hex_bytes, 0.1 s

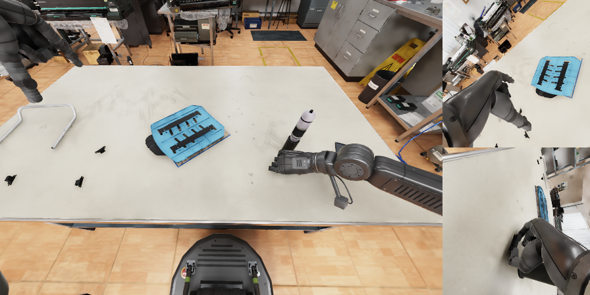R 220 493 262, 1 89 46, -100 0 3, 7, tips 17 31 107, 18 62 108, 7 44 74, -10 40 66, -21 39 59. L -299 140 264, 0 100 0, -1 0 -100, 72, tips 15 12 123, 15 -105 124, 6 -44 75, -10 -40 66, -21 -39 59. Base. Camera 1252, 0 81 59, 100 0 0

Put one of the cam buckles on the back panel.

800800800800800800F0680C8107EA80E7EA7E88007FF7E580180C7F77FD8017F4800800800800800800404800800800800800800800800800800800800800800800800800800
